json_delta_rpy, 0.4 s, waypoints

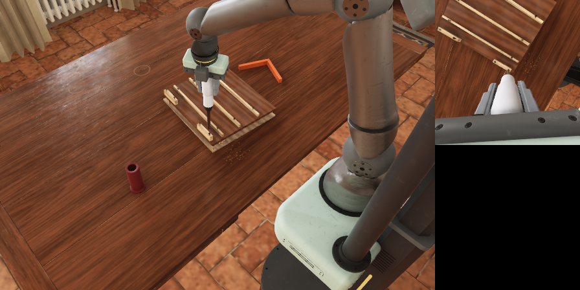R 479 114 257, 6 -11 -99, -87 -50 0, 34. Base. Camera -118 625 963, 47 -43 -77, -68 -74 0

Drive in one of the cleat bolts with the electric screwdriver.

{"arm": {"position": {"x": -2.9, "y": 0.5, "z": -10.0}, "rotation": {"roll": 0.1, "pitch": 0.1, "yaw": 0.0}, "grip": 0.22}}
